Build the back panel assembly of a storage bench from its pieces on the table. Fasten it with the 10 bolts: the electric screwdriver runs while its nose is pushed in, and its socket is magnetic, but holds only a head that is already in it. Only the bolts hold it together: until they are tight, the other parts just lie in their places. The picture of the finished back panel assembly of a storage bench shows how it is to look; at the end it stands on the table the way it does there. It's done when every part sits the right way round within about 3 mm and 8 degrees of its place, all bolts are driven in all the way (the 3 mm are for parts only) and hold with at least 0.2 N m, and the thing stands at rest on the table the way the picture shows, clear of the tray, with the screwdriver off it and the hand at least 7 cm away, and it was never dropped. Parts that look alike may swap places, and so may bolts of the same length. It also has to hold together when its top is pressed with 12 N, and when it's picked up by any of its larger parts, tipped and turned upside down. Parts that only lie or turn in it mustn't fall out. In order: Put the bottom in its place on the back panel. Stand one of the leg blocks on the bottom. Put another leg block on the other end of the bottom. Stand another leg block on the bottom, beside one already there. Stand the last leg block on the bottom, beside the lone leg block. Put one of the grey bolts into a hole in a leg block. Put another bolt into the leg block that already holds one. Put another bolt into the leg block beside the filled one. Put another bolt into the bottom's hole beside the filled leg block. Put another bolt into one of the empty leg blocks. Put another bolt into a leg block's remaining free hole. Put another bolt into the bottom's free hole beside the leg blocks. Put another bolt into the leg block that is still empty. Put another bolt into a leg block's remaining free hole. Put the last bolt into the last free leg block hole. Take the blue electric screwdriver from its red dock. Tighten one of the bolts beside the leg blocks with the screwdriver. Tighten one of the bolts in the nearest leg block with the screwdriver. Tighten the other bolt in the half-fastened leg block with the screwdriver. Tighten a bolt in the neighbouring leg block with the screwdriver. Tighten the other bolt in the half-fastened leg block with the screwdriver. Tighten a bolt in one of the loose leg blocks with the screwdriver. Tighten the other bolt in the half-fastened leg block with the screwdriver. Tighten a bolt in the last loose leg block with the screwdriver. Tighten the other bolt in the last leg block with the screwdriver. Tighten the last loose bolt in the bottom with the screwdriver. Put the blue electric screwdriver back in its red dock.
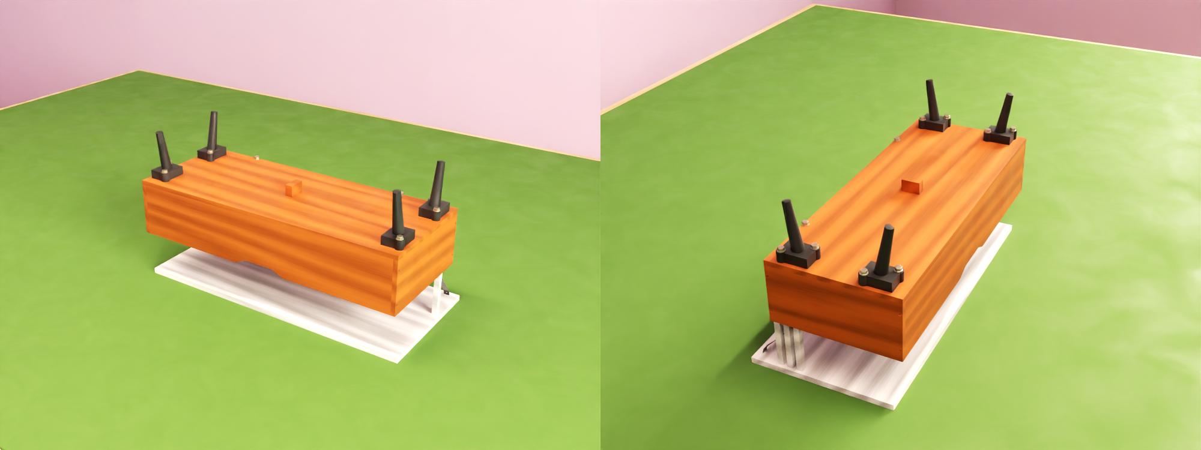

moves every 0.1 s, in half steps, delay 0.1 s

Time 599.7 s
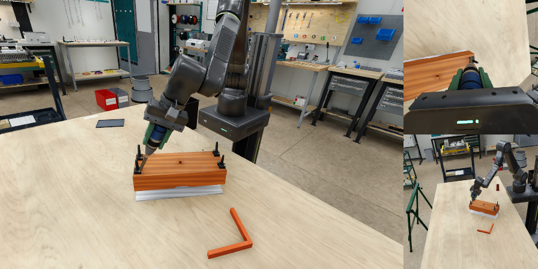C528 R468578379460592499410461481036e524458437

R524428506500500487500
R554452514499500485500
R580478520501500485500
R591492522501500485500
R592496524501500485500
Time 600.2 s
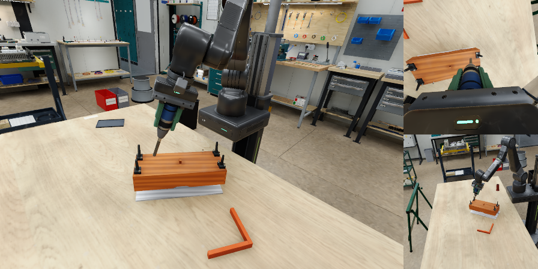C528 R482566382473596499406473481036e531451447

R592496524500500483500
R594496525500500483500
R594496525500500483500
R594496524500500483500
R590498521501500485500
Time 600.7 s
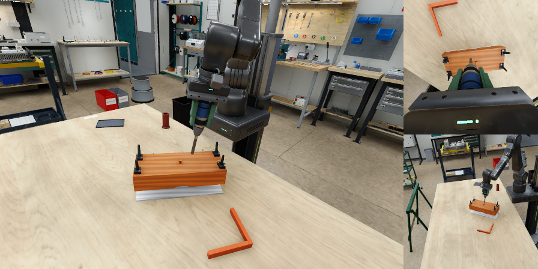C528 R507565389488599499403488481036e538447456

R583500517499500485500
R569500515500500487500
R552498513500500489500
R531498508
R515498505
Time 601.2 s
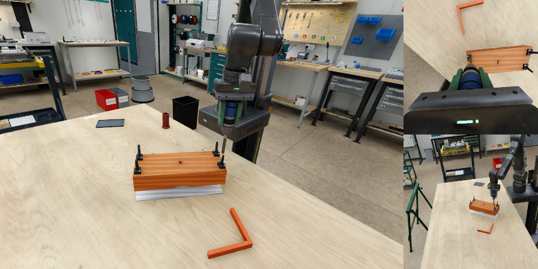C528 R526565392499600499402499481036e542446460

hold
hold
hold
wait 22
R499512503
R499530503
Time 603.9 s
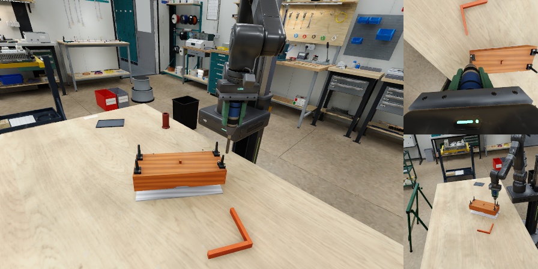C528 R527565392499600499402499481036e542446460

R497538503
R495532504
R497522503499500498500
R499512503
R499504503
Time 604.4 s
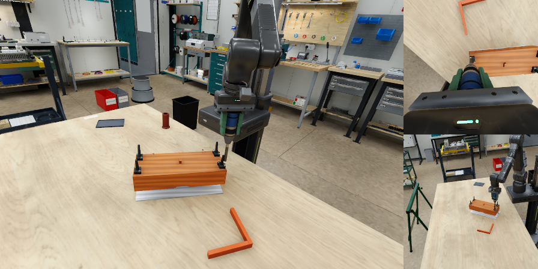C528 R526574393500600499402500481036e542448454

R499504503
R501504502
R501504502
R499504503
R499504503
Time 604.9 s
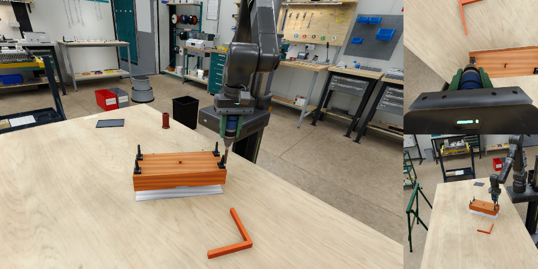C528 R526576393500600499402500481036e542449452

R501502502
R500502500
R500504500
hold
hold
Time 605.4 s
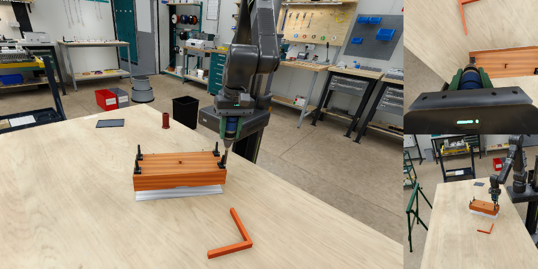C528 R526577392500600500402500481036e542449451

hold
hold
hold
R500504500
hold
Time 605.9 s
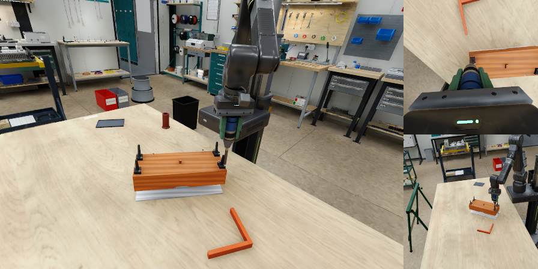C528 R526577392500600500402500481036e542449451

R501504502
hold
R501504502
R499506503
R497504503500500500490
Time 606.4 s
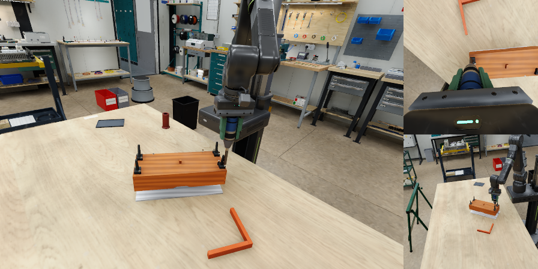C528 R526578392500600499402500481036e542449451

R498502501500500500490
R498504501500500500490
hold
R498504501
R500504500
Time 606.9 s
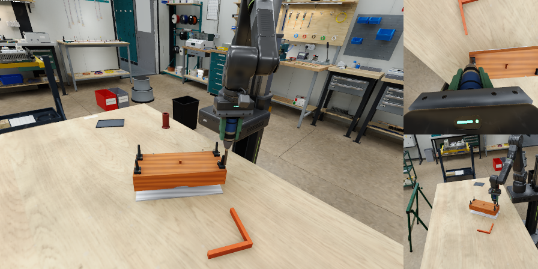C528 R526578392500600500402500480036e542449450

R500506500
hold
hold
hold
hold
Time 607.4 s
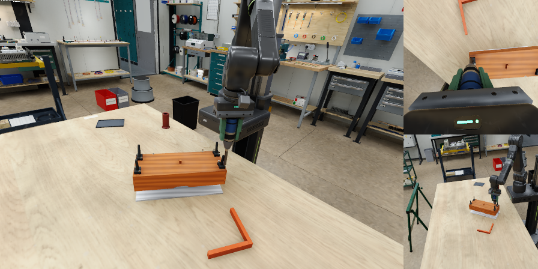C528 R526578392500600500402500480036e542449450

hold
hold
hold
hold
R499504503
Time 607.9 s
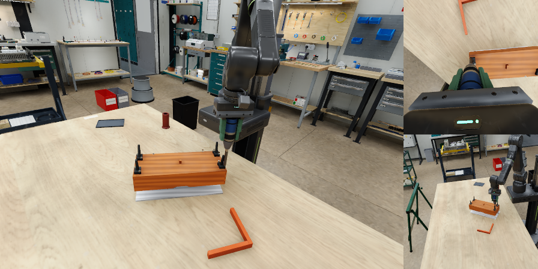C528 R526578392500600500402500481036e542449450

hold
hold
R498504501
hold
hold
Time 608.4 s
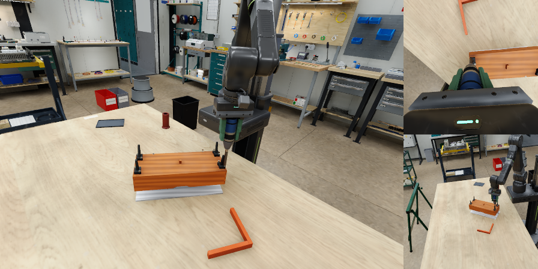C528 R526579392500600500402500480036e542449450

hold
R501506502
hold
R498504501
hold
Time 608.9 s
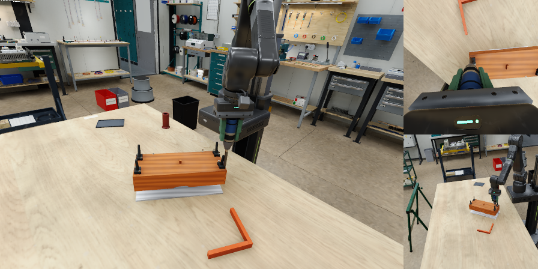C528 R526579392500600500402500481036e542449450

hold
hold
hold
hold
R499506503
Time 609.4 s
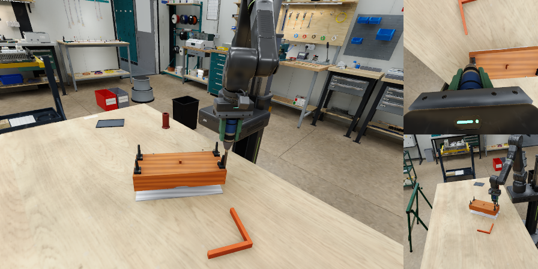C528 R526579392500600500402500480036e542449450

hold
hold
hold
R500504500
hold
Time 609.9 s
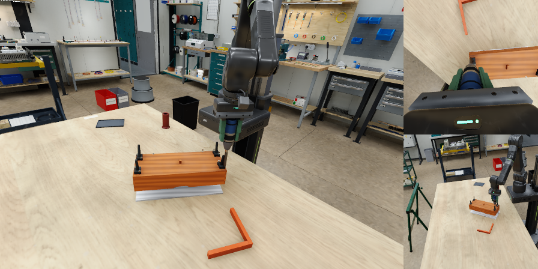C528 R526579392500600500402500481036e542449449

hold
R498506501
hold
hold
hold
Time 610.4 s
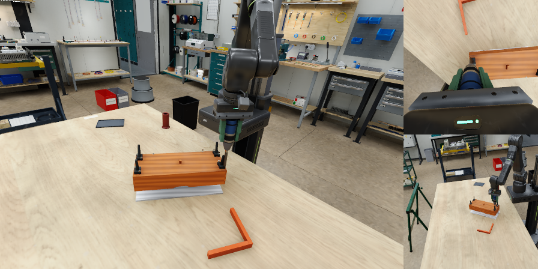C528 R526579392500600500402500480036e542450449

hold
hold
hold
hold
R499506503
